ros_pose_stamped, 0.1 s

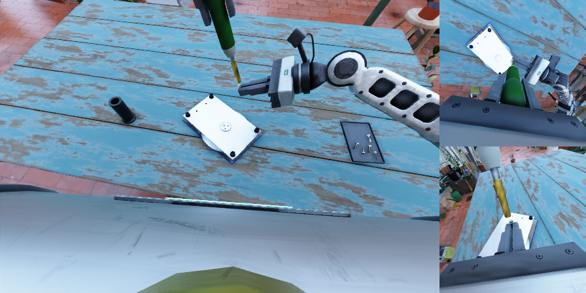R 425 -37 913, 16 87 -46, 98 -18 0, 3. L 434 30 1079, -6 -34 -94, 2 -94 34, 34. Base. Head 4 64. Camera 102 4 1230, 44 3 -90, 7 -100 0
right_pose: {position: {x: 0.4251, y: -0.0365, z: 0.9129}, orientation: {x: -0.656, y: -0.548, z: -0.398, w: 0.333}}
right_gripper: {position: 0.0028}
left_pose: {position: {x: 0.4342, y: 0.0305, z: 1.0794}, orientation: {x: 0.984, y: 0.004, z: -0.033, w: 0.172}}
left_gripper: {position: 0.0343}
base: {forward: 0.0000, left: 0.0000, turn_left: 0.000}
head: {pan: 0.070, tilt: 1.118}

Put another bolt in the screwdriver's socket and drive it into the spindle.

right_pose: {position: {x: 0.4250, y: -0.0365, z: 0.9130}, orientation: {x: -0.656, y: -0.548, z: -0.398, w: 0.333}}
right_gripper: {position: 0.0002}
left_pose: {position: {x: 0.4353, y: 0.0312, z: 1.0762}, orientation: {x: 0.984, y: 0.004, z: -0.033, w: 0.173}}
left_gripper: {position: 0.0000}
base: {forward: -0.0002, left: 0.0000, turn_left: 0.000}
